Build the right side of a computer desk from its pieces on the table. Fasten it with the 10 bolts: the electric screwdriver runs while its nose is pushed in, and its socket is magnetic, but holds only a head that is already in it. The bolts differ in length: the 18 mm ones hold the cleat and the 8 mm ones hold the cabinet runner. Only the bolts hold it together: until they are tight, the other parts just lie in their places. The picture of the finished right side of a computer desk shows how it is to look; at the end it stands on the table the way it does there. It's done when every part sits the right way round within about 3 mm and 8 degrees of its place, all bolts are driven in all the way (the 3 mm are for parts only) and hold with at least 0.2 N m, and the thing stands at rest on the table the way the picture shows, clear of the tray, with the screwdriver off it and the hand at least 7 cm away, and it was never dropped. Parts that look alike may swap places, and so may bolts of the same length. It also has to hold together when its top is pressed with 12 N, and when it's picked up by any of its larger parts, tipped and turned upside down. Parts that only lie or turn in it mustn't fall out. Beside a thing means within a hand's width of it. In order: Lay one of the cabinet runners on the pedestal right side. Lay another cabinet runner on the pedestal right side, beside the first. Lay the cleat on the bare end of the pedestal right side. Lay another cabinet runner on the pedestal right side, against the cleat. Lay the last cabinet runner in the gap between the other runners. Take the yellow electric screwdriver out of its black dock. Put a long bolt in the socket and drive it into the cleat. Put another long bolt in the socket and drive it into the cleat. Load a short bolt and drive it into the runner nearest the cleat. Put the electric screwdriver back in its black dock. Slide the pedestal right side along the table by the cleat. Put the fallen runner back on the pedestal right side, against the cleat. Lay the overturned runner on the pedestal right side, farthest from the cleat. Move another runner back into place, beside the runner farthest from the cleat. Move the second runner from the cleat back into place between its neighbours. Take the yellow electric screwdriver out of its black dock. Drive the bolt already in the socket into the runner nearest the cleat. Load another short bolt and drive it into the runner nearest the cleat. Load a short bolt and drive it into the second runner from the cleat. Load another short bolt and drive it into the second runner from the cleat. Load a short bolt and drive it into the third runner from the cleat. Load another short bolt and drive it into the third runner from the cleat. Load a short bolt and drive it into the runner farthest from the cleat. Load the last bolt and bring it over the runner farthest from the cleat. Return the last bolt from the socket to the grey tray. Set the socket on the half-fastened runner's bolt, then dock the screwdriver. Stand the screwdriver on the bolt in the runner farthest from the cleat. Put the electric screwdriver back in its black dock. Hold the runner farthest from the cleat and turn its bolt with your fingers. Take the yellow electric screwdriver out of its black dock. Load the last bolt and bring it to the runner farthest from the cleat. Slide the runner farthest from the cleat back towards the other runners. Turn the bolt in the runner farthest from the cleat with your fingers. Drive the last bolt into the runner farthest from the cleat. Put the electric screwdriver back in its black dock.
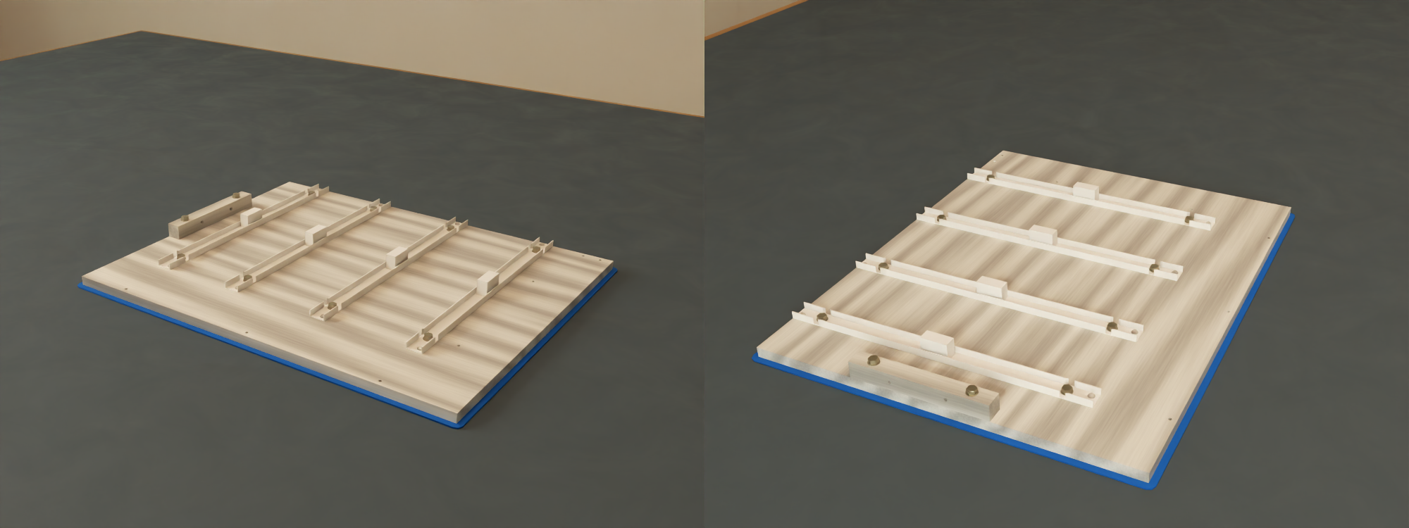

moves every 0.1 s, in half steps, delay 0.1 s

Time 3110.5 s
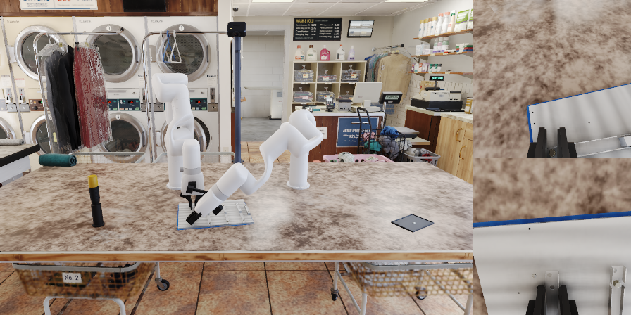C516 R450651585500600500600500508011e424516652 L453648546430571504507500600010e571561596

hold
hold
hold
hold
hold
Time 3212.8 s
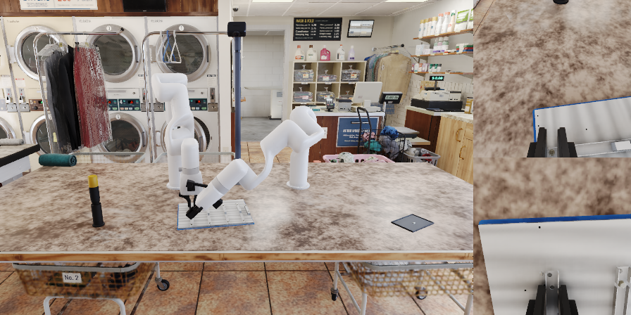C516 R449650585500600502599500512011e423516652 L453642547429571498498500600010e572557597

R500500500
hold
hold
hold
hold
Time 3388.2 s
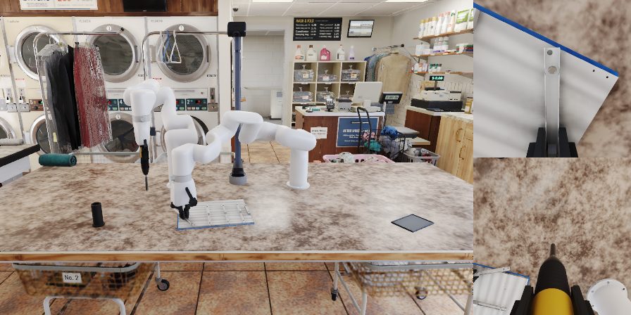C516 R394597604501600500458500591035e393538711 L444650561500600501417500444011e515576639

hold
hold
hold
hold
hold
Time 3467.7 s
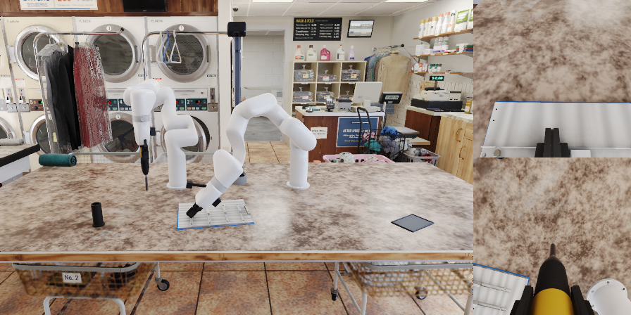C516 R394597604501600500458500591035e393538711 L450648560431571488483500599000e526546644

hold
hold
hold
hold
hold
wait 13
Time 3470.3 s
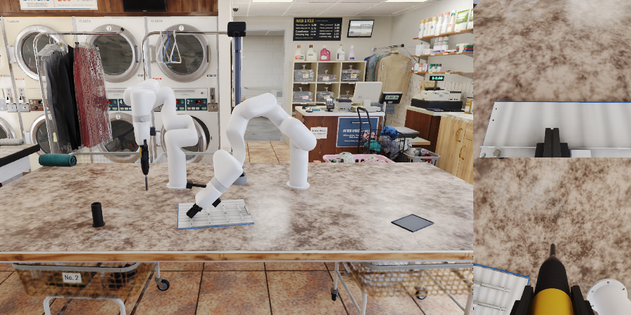C516 R394597604501600500458500591035e393538711 L450649560431571488483500599000e526546644

hold
hold
hold
hold
hold
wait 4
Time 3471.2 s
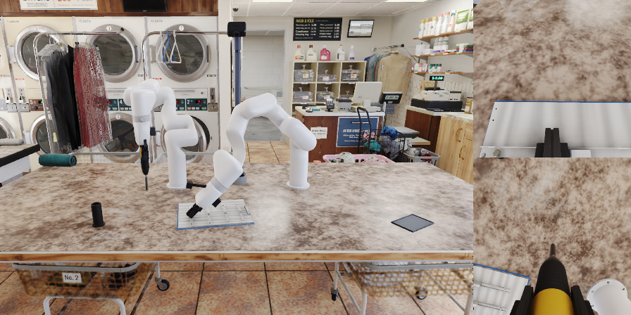C516 R394597604501600500458500591035e393538711 L450649560431571488483500599000e526546644

hold
hold
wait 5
L502502500
L502504499
hold
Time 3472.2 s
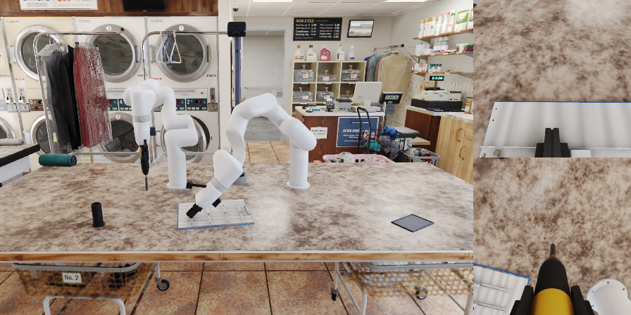C516 R394597604501600500458500591035e393538711 L451649560431571488483500599000e526546644

hold
hold
hold
hold
hold
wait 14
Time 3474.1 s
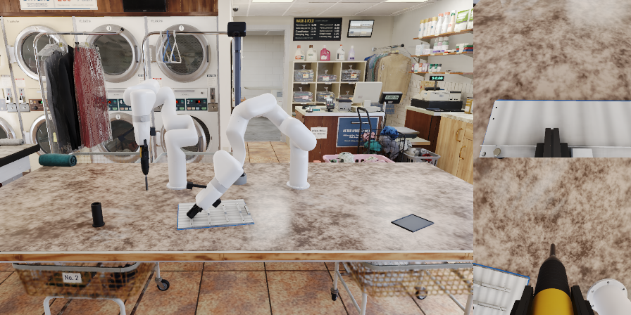C516 R394597604501600500458500591035e393538711 L451649560431571488483500599000e526547644

hold
hold
hold
hold
hold
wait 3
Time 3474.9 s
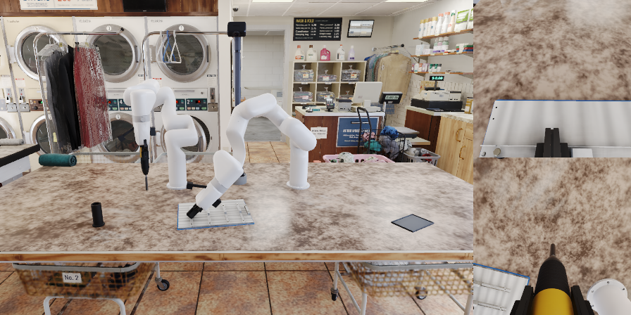C516 R394597604501600500458500591035e393538711 L451649560431571488483500599000e526547644

hold
hold
hold
hold
hold
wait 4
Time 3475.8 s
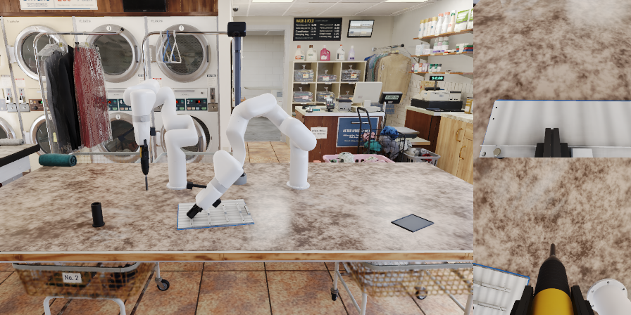C516 R394597604501600500458500591035e393538711 L451649560431571488483500599000e526547644

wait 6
L498502501
hold
hold
hold
hold
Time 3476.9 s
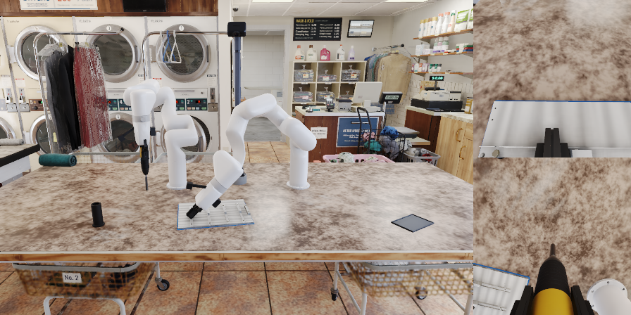C516 R394597604501600500458500591035e393538711 L450649560431571488483500599000e526547644

hold
hold
hold
hold
hold
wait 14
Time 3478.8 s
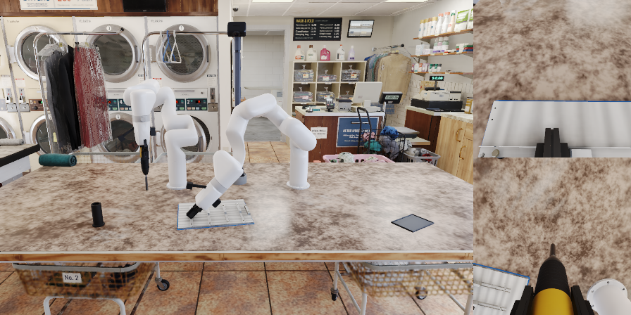C516 R394597604501600500458500591035e393538711 L450649560431571488483500599000e526547644

hold
hold
hold
hold
hold
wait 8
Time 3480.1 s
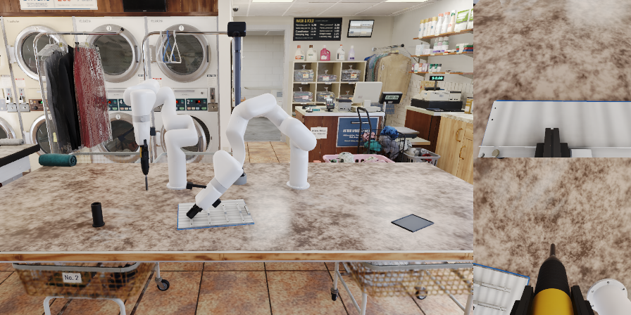C516 R394597604501600500458500591035e393538711 L450649560431571488483500599000e526547644

hold
hold
hold
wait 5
L500502500500502500500
hold
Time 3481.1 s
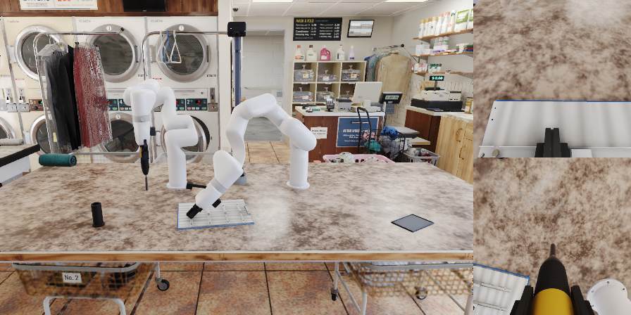C516 R394597604501600500458500591035e393538711 L450649560431571489484500599000e526547644

hold
L500504498
hold
hold
L497504503500500500500
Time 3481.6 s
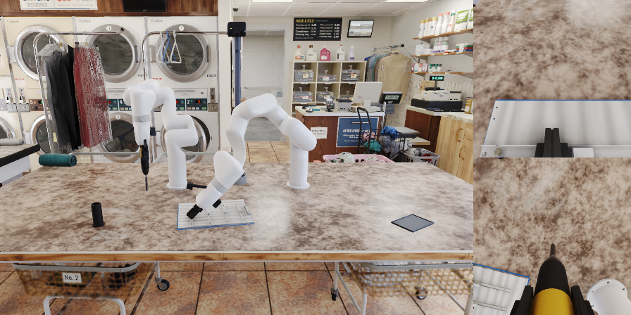C516 R394597604501600500458500591035e393538711 L451649560430571489484500599000e526547643

hold
hold
hold
hold
hold
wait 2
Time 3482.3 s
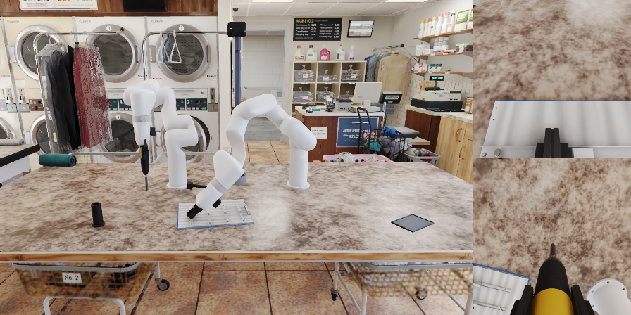C516 R394597604501600500458500591035e393538711 L451649560430571488484500599000e526547644

L500504502
hold
hold
L500506502
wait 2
L500508502
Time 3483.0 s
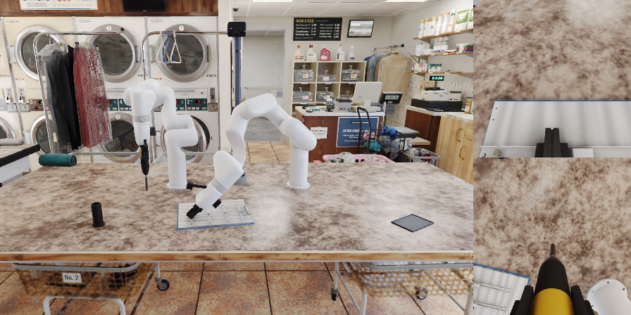C516 R394597604501600500458500591035e393538711 L451649560430571488484500599000e526547644

hold
hold
hold
hold
hold
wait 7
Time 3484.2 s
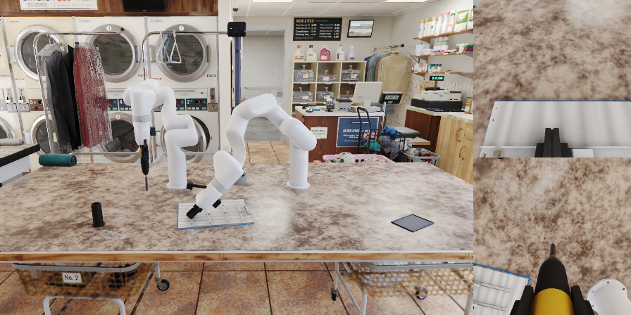C516 R394597604501600500458500591035e393538711 L451649560430571488484500599000e526547644

hold
L501508502
hold
hold
hold
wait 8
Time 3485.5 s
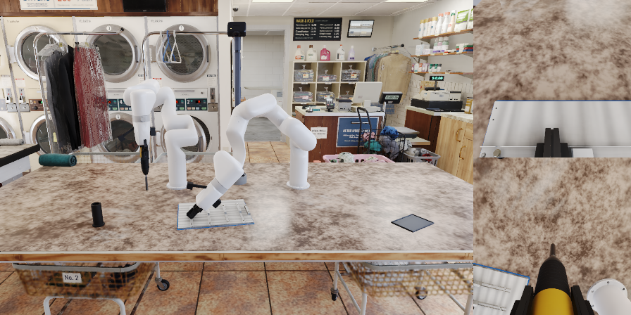C516 R394597604501600500458500591035e393538711 L451649560430571488484500599000e526547644

hold
hold
hold
hold
hold
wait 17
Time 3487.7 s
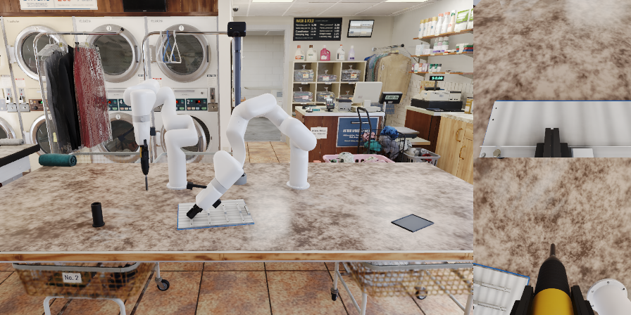C516 R394597604501600500458500591035e393538711 L451649560430571488484500599000e526547644

hold
hold
hold
hold
hold
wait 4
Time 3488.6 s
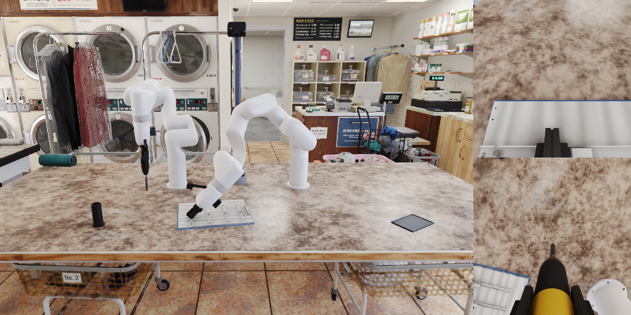C516 R394597604501600500458500591035e393538711 L451649560430571489484500599000e526547644

hold
hold
hold
hold
hold
hold
